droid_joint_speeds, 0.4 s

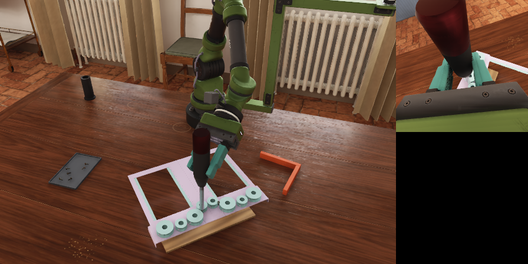R joints -51 18 -23 113 -96 34 -71, 503 161 977, 85 -15 -51, -18 -98 0, 38. Camera 1028 359 1478, -76 -30 -58, -35 93 -1

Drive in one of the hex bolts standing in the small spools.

[-0.01, -0.06, 0.01, -0.01, 0.09, 0.04, -0.14, 1.00]
